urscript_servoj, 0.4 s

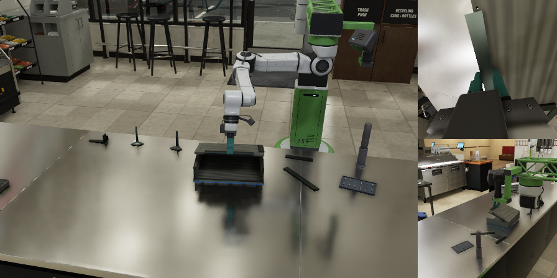R joints 82 92 -102 98 88 -63 100, 816 -372 151, 28 3 -96, -96 -10 -28, 25. Torso joints 383. Base. Camera 2297 -166 965, -87 -18 -45, -20 98 -1
servoj([1.4357, 1.6079, -1.7728, 1.7040, 1.5282, -1.0924, 1.7482])
rq_move(186)
set_torso([0.383])
set_base([0.000, 0.000, 0.0000])

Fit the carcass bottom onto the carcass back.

servoj([1.2982, 1.5805, -1.8169, 1.5306, 1.5786, -1.2092, 1.6991])
rq_move(255)
set_torso([0.382])
